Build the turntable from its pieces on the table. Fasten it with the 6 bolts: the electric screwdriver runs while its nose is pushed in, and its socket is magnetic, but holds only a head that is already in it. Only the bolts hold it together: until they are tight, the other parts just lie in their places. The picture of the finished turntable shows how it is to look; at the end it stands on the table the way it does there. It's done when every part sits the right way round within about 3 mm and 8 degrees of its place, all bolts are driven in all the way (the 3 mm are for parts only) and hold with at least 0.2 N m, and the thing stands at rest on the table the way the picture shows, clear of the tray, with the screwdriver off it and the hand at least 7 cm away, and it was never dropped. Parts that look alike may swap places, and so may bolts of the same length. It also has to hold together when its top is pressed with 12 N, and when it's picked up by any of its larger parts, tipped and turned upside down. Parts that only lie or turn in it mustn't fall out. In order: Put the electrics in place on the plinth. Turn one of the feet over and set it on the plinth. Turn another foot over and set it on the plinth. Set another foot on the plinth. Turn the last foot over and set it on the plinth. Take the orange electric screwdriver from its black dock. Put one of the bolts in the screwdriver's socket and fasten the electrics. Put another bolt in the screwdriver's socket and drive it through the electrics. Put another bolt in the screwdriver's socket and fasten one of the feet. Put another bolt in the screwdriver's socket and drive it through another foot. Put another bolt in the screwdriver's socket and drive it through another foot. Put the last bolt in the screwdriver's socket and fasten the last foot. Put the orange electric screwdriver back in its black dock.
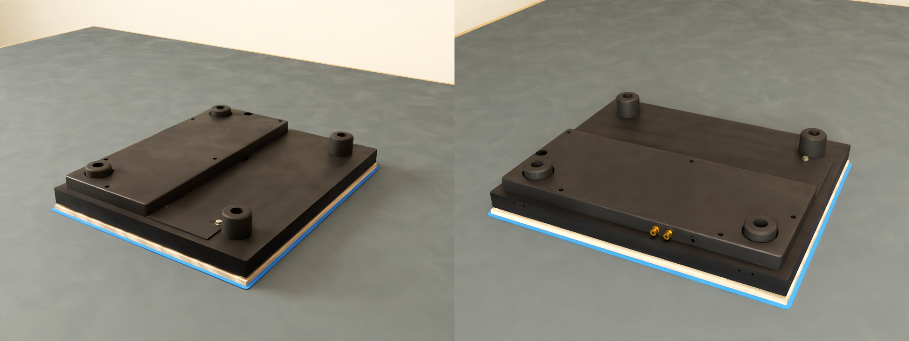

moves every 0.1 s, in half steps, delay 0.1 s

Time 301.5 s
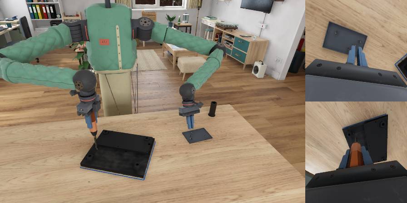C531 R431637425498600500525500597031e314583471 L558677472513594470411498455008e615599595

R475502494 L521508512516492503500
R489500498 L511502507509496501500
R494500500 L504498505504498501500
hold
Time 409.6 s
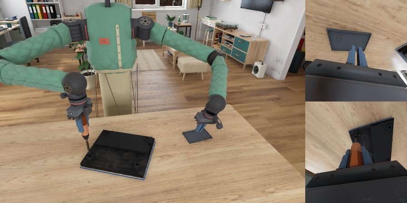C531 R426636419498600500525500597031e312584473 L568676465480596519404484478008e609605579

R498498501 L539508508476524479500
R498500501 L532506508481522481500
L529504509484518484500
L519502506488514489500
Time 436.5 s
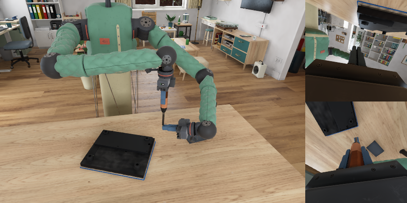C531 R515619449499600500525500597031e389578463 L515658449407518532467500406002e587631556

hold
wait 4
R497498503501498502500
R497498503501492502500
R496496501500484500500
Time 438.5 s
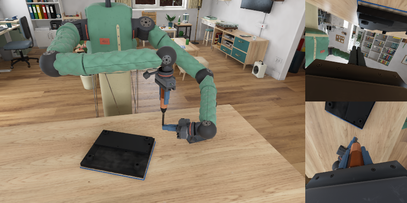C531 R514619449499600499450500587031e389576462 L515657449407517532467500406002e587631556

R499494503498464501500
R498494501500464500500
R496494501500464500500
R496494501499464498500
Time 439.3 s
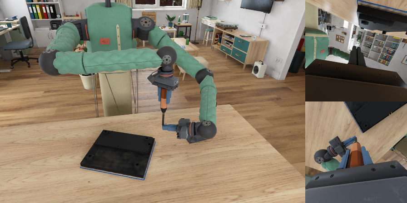C531 R514619449499600498413500549031e389574462 L515657449407517532467500406001e587631556

R496496501499472498500
R496496501500480500500
hold
hold
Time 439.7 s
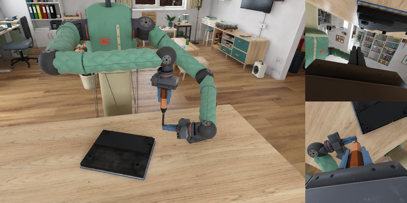C531 R514619449500600499407500535031e389574462 L515658449407517532467500406002e587631556

hold
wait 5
L497496503500500500515
L497496503500500500507
hold
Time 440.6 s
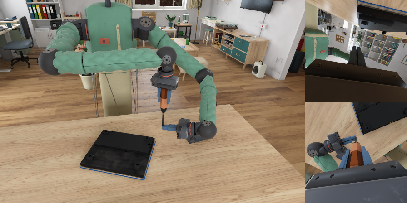C531 R514619449500600499407500536031e389574462 L515658449407517532467500406017e587631556

hold
L498498501
hold
hold
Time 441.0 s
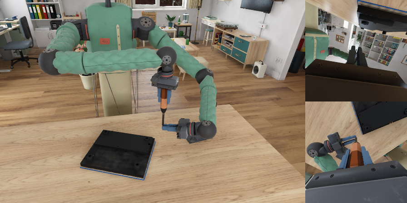C531 R514619449500600498407500536031e389574462 L515658449407517532467500406008e587631556

R499492503 L501496502
R499490503 L504494501
R496486501 L512492498499500498500
R495484498 L520490497501500496500
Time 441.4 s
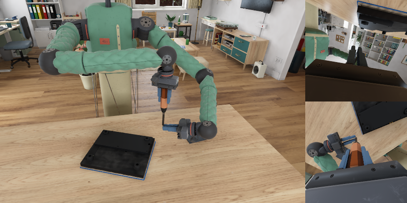C531 R514618449500600498407500536031e389574462 L516657448407518532467500406008e587630556

R487486488 L531486498499500490500
R477492476 L540484501497498484500
R467506459 L546478503494496477500
R457518443 L551476506493494468500
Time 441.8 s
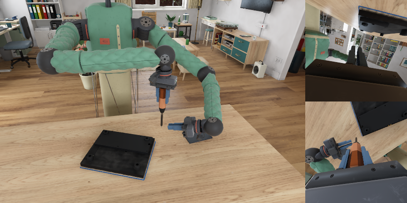C531 R510618443500600498407500536031e385573462 L525655448409528530469502405008e591625557

R450526437 L551474508493494467500
R447528432 L554474509492494465500
R445530428 L552474509494494464500e525448506
R445532426 L555470511493496462500
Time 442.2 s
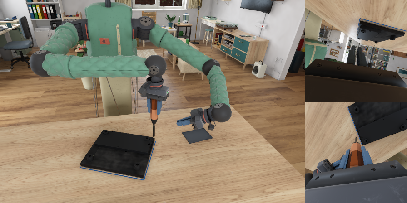C531 R499626426500600499407500536031e377576461 L538649449420555524474505403008e599614562

R444530424 L556470510491496463500
R445528428 L556472510492494465500
R450522435 L557474512492494465500
R456520446 L556472510491494463500
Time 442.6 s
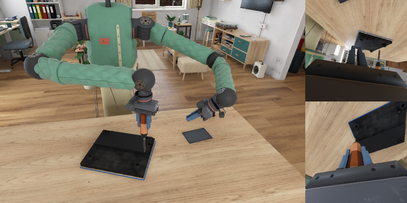C531 R489632412500600499407500536031e371579461 L549645451434573518479505402008e605603567

R467512461 L556472508491494463500
R476508472 L558468507493494462500
R487502486 L558468509494494464500
R494500496 L561468511492494465500
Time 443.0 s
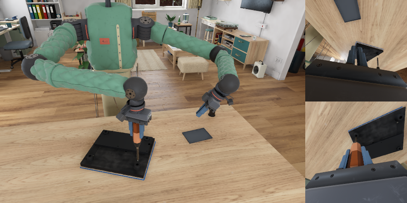C531 R484635406500600499407500536031e369580461 L561639453455588511485505401008e609595572

R498498501 L561466511492496465500
L560466509493496462500e506470500
L558466507493494462500
R496496501 L556468508492494465500
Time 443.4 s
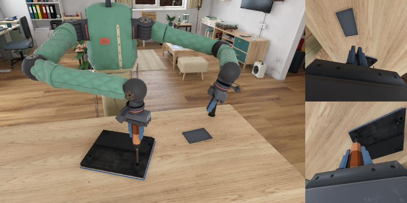C531 R484636406500600499407500536031e369581461 L574633454479598505490503401008e612588576

L548470511494496470500
L537474510496496476500
L528482507496496482500
L514488504499498490500
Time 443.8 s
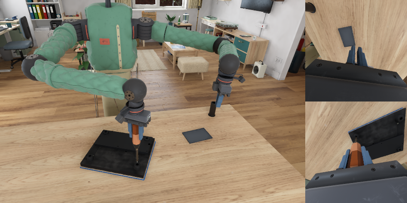C531 R484636405500600499407500536031e369581461 L583628456497600501493501400008e614584579

L505492502
L498494501499500498500
hold
L497496503
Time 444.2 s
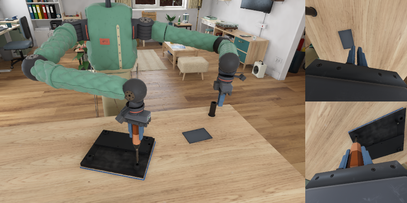C531 R484636405500600499407500536031e369581461 L584628456499600501493501400008e614584579

hold
hold
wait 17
R497496503
R497498503
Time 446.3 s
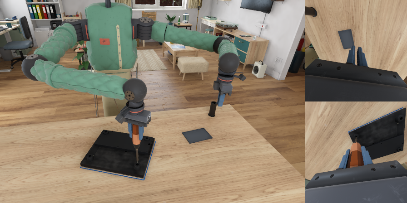C531 R484636405500600499407500536031e369581461 L584628456499600501493501400008e614584579

R499500503
R499502503
R497504503
R497506503
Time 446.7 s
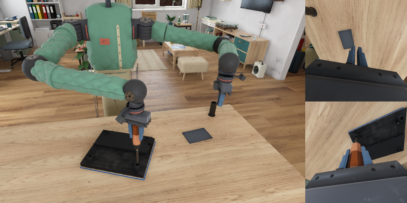C531 R484638406500600499407500536031e369581461 L584628456499600501493501400008e614584579

R499506503
R499506503
R497506503
R494506502
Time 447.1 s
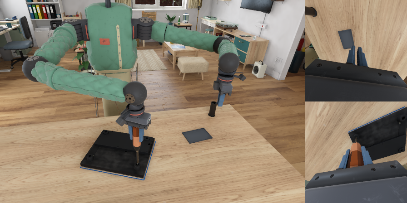C531 R484640406500600499407500536031e369583461 L584628456499600501493501400008e614584579

R494504502
R496500501
R499498503
R499498503
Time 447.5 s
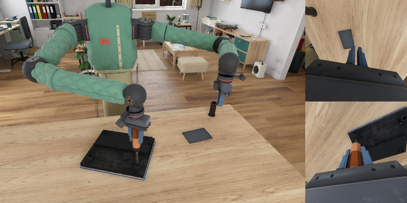C531 R484642406500600499407500536031e369583461 L584628456499600501493501400008e614584579

R497500503
R496500501
R496500501
R499500503
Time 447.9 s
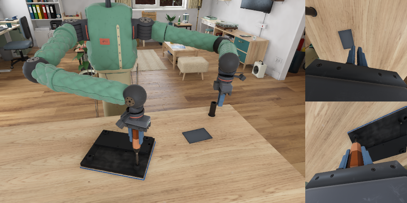C531 R484643406500600499407500536031e369584461 L584628456499600501493501400008e614584579

R499502503
R498502501
R496504501
R496502501
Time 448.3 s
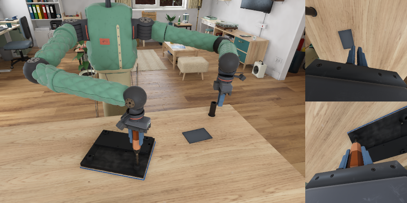C531 R484645406500600499407500536031e369585461 L584628456499600501493501400008e614584579

R497502503
R499500503
R499498503
hold
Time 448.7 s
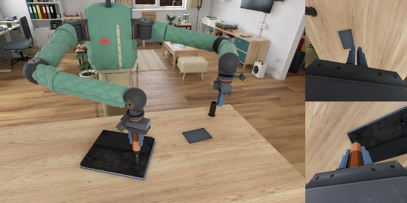C531 R484646406500600499407500536031e369585461 L584628456499600501493501400008e614584579

hold
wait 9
R497500503
R497504503
R496508501
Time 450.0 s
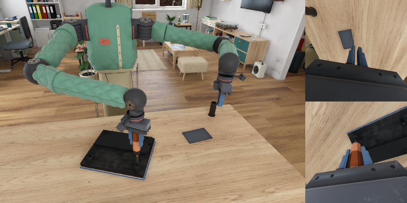C531 R484646406500600498407500536031e369586461 L584628456499600501493501400008e614584579

R496508501
hold
R498506501
hold
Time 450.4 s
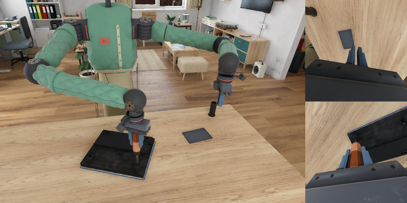C531 R484647406500600499407500536031e370586461 L584628456499600501493501400008e614584579

R497506503
hold
hold
hold
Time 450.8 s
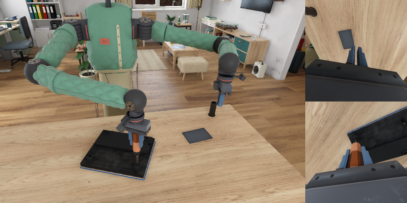C531 R484647406500600498407500536031e370586462 L584628456499600501493501400008e614584579

hold
R497506503
R497508503
hold
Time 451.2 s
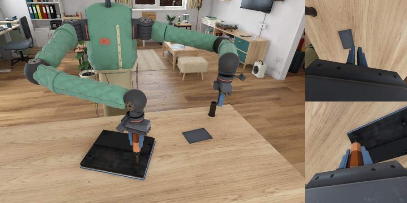C531 R484647406500600498407500536031e370586462 L584628456499600501493501400008e614584579

hold
hold
R496508501
hold
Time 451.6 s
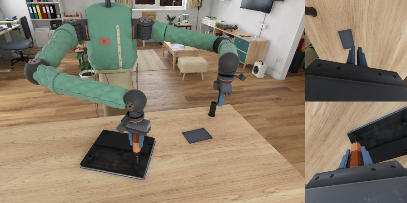C531 R484648406500600499407500536031e370586462 L584628456499600501493501400008e614584579

hold
hold
hold
R497508503
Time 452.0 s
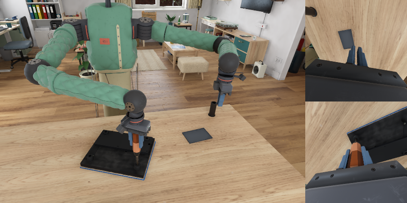C531 R484648406500600499407500536031e370586462 L584628456499600501493501400008e614584579

hold
hold
hold
hold
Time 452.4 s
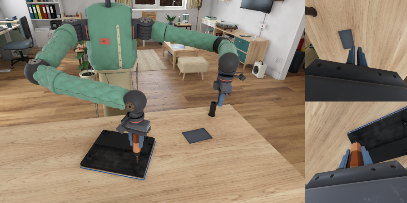C531 R484648406500600499407500536031e370586462 L584628456499600501493501400008e614584579

hold
hold
R497508503
hold
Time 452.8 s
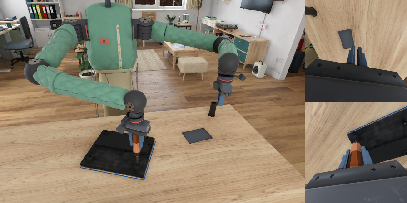C531 R484648406500600498407500536031e370587462 L584628456499600501493501400008e614584579

hold
hold
hold
hold
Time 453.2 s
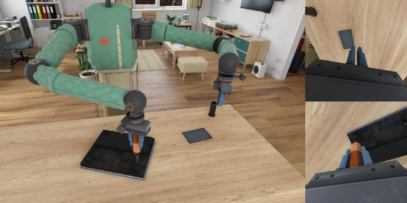C531 R484648406500600498407500536031e370587462 L584628456499600501493501400008e614584579

R497508503
hold
hold
hold
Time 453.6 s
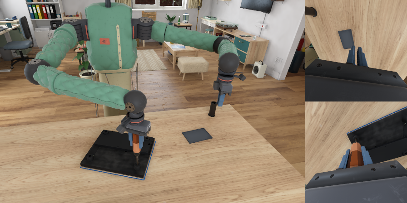C531 R484648406500600498407500536031e370587462 L584628456499600501493501400008e614584579

hold
R496508501
hold
R497508503
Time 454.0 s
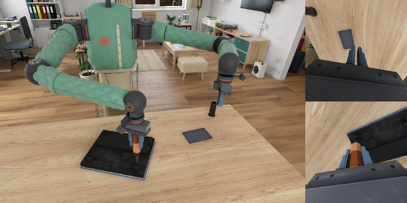C531 R484648406500600499406500535032e370587462 L584628456499600501493501400008e614584579

hold
hold
hold
hold
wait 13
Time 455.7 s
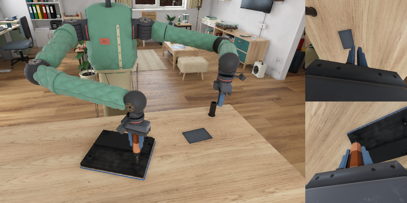C531 R484648406500600499407500536032e370587462 L584628456499600501493501400008e613584579

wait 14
R497506503
R497502503
R497494503
R499484503
R500472506
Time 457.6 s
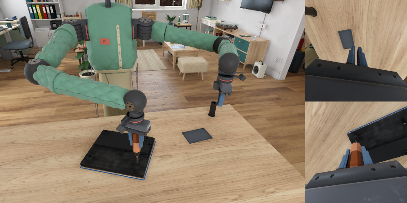C531 R484647406500600499407500536032e370586461 L584628456499600501493501400008e614584579

R503458514
R511452532
R520460550
R531470570
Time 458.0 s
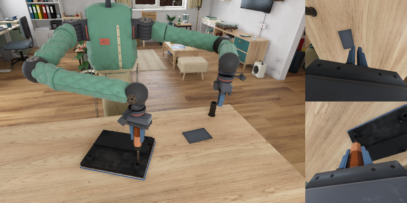C531 R487639413500600498407500536031e369583461 L584627456499600501493501400008e614584579

R537476580
R539482588
R537482587
R540484590
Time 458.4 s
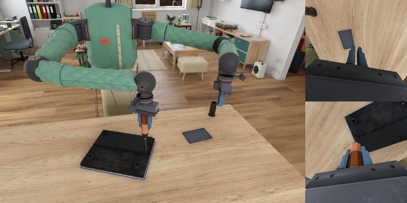C531 R496636431500600498407500536031e372582461 L584628456499600501493501400008e614584579

R540484590
R539486588
R537484589
R538482591
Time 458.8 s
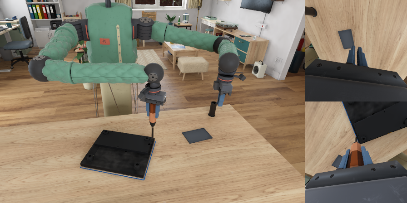C531 R503634447500600498407500536031e377582461 L584628456499600501493501400008e614584579

R538482591
R538482586
R540482590499498498500
R537482587
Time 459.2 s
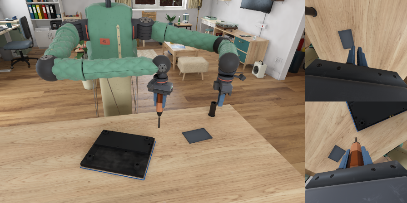C531 R512632465500600498406501535031e385581462 L584628456499600501493501400008e614584579

R537484589
R539484588
R541486587
R538484586
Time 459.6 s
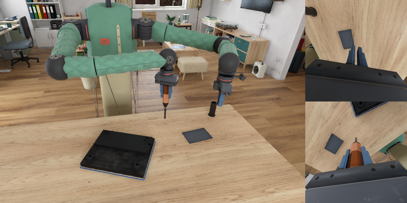C531 R521629484501600498406501535031e396581464 L584628456499600501493501400008e614584579

R537484589e563512518
R537482587
R536484585
R531484578
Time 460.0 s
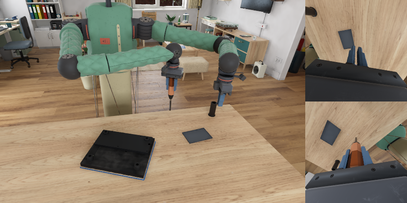C531 R529627502501600498406501535031e408581468 L584628456499600501493501400008e613584579

R527486565
R517490543
R509492525
R501494510
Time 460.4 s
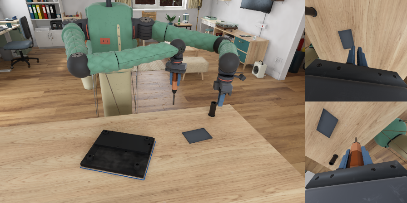C531 R534626512501600498406501535031e415581470 L584628456499600501493501400008e613584578

R499494504
hold
hold
hold
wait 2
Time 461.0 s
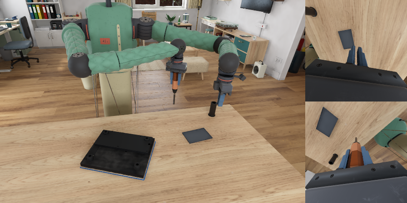C531 R534626512501600498406501535031e415581470 L584628456499600501493501400008e613584579

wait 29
B500503500
B500508500
B500514500
B500519500
